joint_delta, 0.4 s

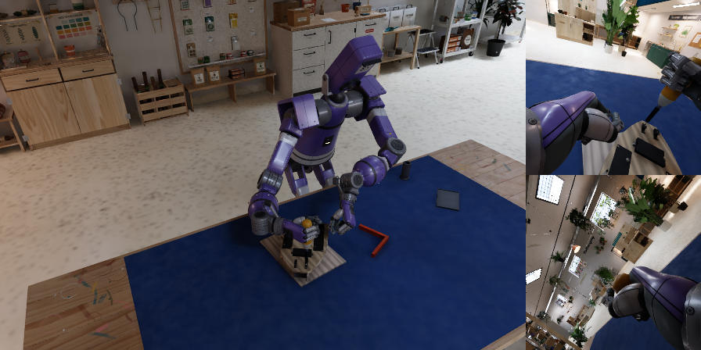R joints 53 40 17 61 118 -73 8, 572 -385 258, 18 98 6, 98 -18 4, 0, tips 36 63 103, 20 35 70, 5 34 69, -9 32 63. L joints 93 -9 -84 71 32 -49 110, 519 -310 137, -9 -72 -68, -99 -1 14, 0, tips 35 -65 102, 21 -42 64, 5 -40 64, -10 -38 58. Torso joints 408. Base. Camera 1389 -964 1104, -77 34 -54, 44 90 -5

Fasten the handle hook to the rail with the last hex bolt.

R498495500487498494482500t498502499i502508487m500510491r499509489 L500501500501500500501500t500499500i500500501m500500500r500500501 B500500500
